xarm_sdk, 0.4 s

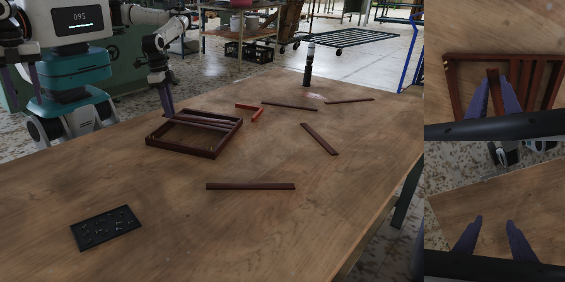R 330 -327 218, 0 0 -100, 50 87 0, 51. L 503 84 86, 15 9 -98, -42 91 1, 23. Base. Camera 1299 -700 559, -53 70 -47, 79 61 0
right.set_servo_cartesian([329.5, -326.9, 218.2, -179.7, -0.2, 149.9])
right.set_gripper_position(342)
left.set_servo_cartesian([502.7, 84.5, 85.8, 179.2, 10.2, -155.2])
left.set_gripper_position(156)
base.move(0.0, 0.0, 0.0)

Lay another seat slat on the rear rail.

right.set_servo_cartesian([329.7, -326.9, 218.6, -179.8, -0.2, 150.0])
left.set_servo_cartesian([507.8, 13.6, 80.7, 179.8, 10.2, -163.5])
left.set_gripper_position(1)
